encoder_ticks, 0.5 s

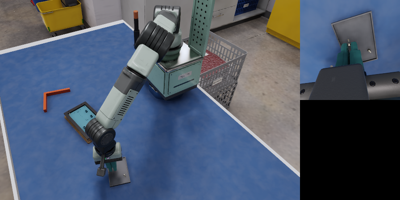R joints -52 71 -29 74 40 49 124, 456 309 798, -7 -2 -100, -92 38 6, 6. Camera 574 795 1602, -37 -62 -69, -86 51 0
1452,2853,1720,2895,2503,2605,3455,6

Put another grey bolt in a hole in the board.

1702,2757,1903,3021,2519,2654,2989,3
